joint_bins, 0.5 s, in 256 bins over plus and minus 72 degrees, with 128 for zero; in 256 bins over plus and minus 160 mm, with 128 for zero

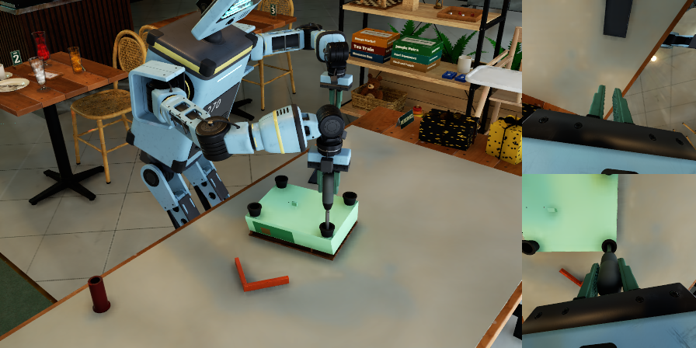R joints 108 35 -74 64 -99 100 -72, 623 -305 245, 0 0 -100, 99 17 0, 32. L joints 108 60 -81 116 -90 96 -34, 438 289 230, 0 0 -100, -100 0 0, 15. Torso joints 442. Base. Camera 1046 -1545 1060, -39 77 -51, 90 44 -4

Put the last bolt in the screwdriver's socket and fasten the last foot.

128 128 128 127 128 128 127 0 128 128 128 128 128 128 128 35 128 128 128 128
